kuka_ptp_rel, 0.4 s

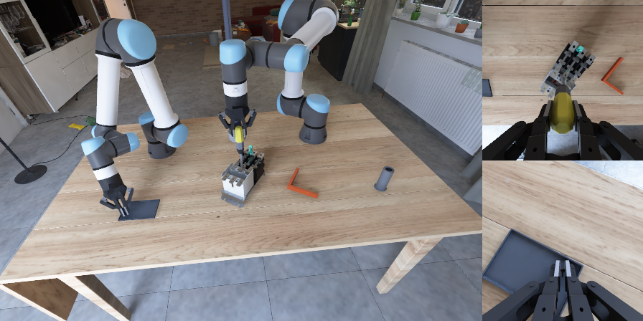R joints -40 6 146 164 67 117, 488 -488 40, 40 17 -90, 42 -91 1, 6. L joints 37 4 93 97 90 37, 391 -1 299, -1 0 -100, 0 100 0, 30. Camera 1102 -23 760, -76 2 -65, 8 100 -6

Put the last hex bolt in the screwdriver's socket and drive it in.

R: PTP_REL {A1 0.77, A2 1.33, A3 0.69, A4 2.34, A5 0.24, A6 0.81}
R: GRIP(21.4)
L: GRIP(0.0)
